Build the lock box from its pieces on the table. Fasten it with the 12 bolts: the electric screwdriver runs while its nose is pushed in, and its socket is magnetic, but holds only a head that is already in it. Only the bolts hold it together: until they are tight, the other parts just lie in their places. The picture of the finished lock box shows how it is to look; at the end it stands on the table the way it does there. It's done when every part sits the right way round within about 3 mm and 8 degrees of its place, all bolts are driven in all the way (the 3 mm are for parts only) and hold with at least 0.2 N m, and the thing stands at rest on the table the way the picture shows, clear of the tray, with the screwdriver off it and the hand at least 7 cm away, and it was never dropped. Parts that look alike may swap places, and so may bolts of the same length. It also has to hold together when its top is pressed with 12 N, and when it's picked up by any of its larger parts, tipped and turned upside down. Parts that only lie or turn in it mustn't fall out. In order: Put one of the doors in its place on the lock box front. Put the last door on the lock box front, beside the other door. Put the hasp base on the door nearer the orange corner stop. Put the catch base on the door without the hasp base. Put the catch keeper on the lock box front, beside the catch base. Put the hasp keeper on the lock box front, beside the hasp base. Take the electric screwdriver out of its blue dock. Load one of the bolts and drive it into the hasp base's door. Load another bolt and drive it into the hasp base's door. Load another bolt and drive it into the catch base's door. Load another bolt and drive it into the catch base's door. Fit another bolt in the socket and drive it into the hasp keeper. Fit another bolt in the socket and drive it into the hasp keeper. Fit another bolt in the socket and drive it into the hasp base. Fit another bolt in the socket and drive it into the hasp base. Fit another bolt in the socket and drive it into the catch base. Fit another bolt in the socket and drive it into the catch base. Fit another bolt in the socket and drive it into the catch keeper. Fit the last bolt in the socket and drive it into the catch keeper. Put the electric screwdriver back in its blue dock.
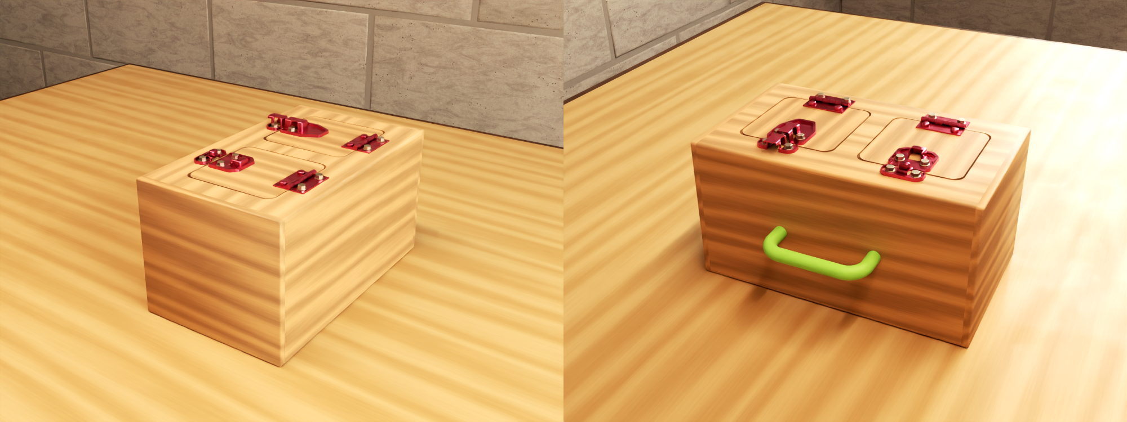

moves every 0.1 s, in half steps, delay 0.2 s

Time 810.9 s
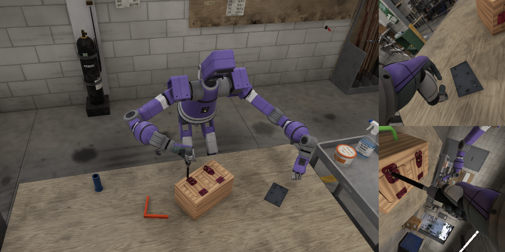C540 R514768489551533420583506555000t565596578i521530572m506527561r489524558e430764570 L658815514500600500543500591007t517469606i518437608m506457574r490460566e646776603

R500508500
R498508501
R499506503
R500504500
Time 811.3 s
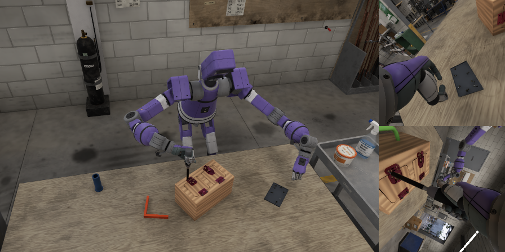C540 R514770488551533420583506555000t565596578i521530572m506527561r489524558e430765571 L658815514500600500543500591007t517469606i518437608m506457574r490460566e646776603

R500502500
R500504500
hold
R500498500
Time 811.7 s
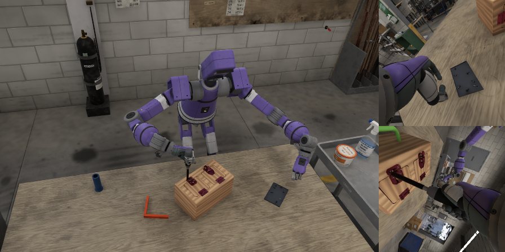C540 R514771488551533420583506555000t565596578i521530572m506527561r489524558e430765571 L658815514500600500543500591007t517469606i518437608m506457574r490460566e646776603

hold
hold
hold
hold
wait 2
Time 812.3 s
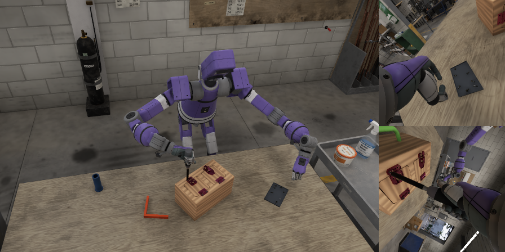C540 R514770488551533420583506555000t565596578i521530572m506527561r489524558e430765571 L658815514500600500543500591007t517469606i518437608m506457574r490460566e646776603

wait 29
R501500502
R502500504
R504502505500500500500
R502502504
R499502503
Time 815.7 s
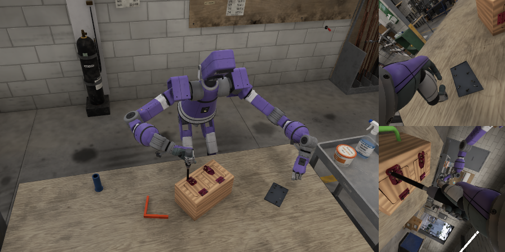C540 R515771489551532420583506555000t565596578i521530572m506527561r489524558e430765571 L658815514500600500543500591007t517469606i518437608m506457574r490460566e646776603

R496500500
R497502499
R498502496
R501502497
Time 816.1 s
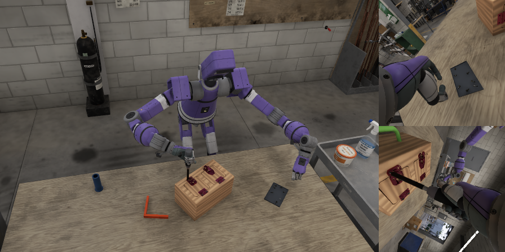C540 R514771489551532420583506555000t565596578i521530572m506527561r489524558e430765571 L658815514500600500543500591007t517469606i518437608m506457574r490460566e646776603

R504502498
R504502500
R504502503
R503502505
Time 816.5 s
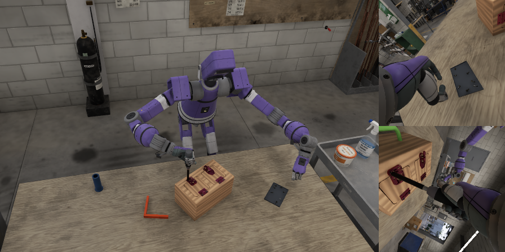C540 R515772488551532420583506555000t565596578i521530572m506527561r489524558e430766571 L658815514500600500543500591007t517469606i518437608m506457574r490460566e646776603

R499502503
R496500500
hold
hold
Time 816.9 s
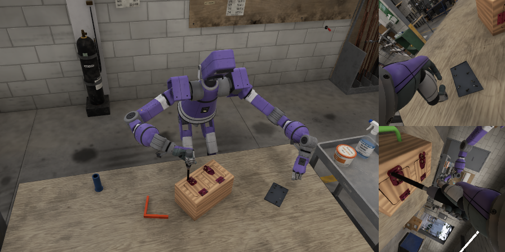C540 R515772489551533420583506555000t565596578i521530572m506527561r489524558e430766571 L658815514500600500543500591007t517469606i518437608m506457574r490460566e646776603

hold
hold
Re540582497
hold
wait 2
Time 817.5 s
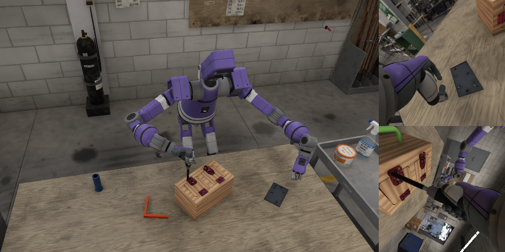C540 R515772489551532420583506556000t565596578i521530572m506527561r489524558e435776571 L658815514500600500543500591007t517469606i518437608m506457574r490460566e646776603

hold
hold
hold
hold
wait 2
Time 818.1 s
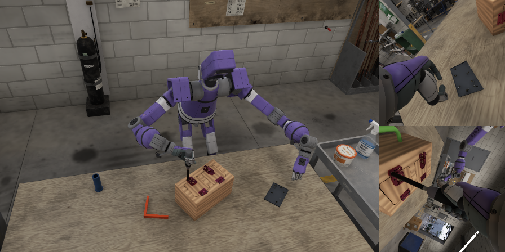C540 R515772489551533420583506555000t565596578i521530572m506527561r489524558e435776571 L658815514500600500543500591007t517469606i518437608m506457574r490460566e646776603

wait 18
R499500498
hold
R502500499
hold
R503500501
R502500504
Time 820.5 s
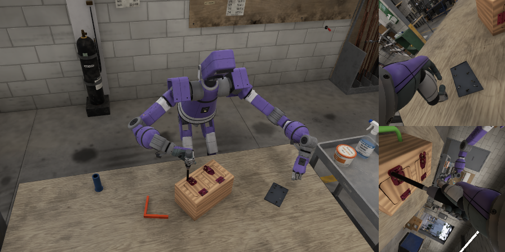C540 R515772488551533420583506555000t565596578i521530572m506527561r489524558e435776570 L658815514500600500543500591007t517469606i518437608m506457574r490460566e646776603

hold
R499500503
R496502502
R496500500
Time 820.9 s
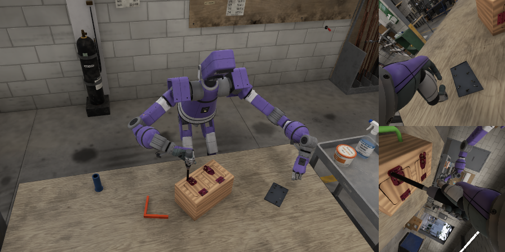C540 R515772489551532420583507555000t565596578i521530572m506527561r489524558e435776571 L658815514500600500543500591007t517469606i518437608m506457574r490460566e646776603

R498500496
R500500496
R503500496
R504500498
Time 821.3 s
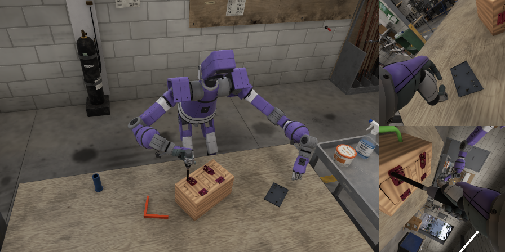C540 R514772488551533420583506555000t565596578i521530572m506527561r489524558e435776571 L658815514500600500543500591007t517469606i518437608m506457574r490460566e646776603

R504500500
R504500505
R501500506
R497500504
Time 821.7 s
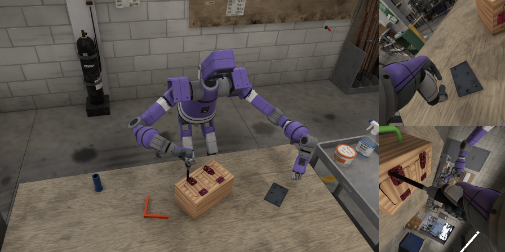C540 R515772489550533420583507555000t565596578i521530572m506527561r489524558e435776570 L658815514500600500543500591007t517469606i518437608m506457574r490460566e646776603

R496500502
R496500500
R497500499
R501500497
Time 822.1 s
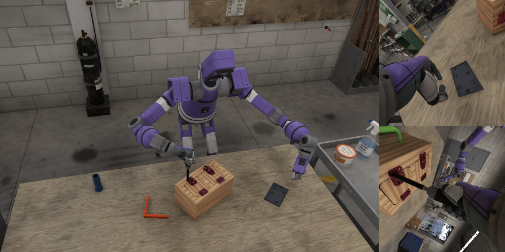C540 R514772489551532420583507555000t565596578i521530572m506527561r489524558e435776571 L658815514500600500543500591007t517469606i518437608m506457574r490460566e646776603

hold
R502500499
hold
hold
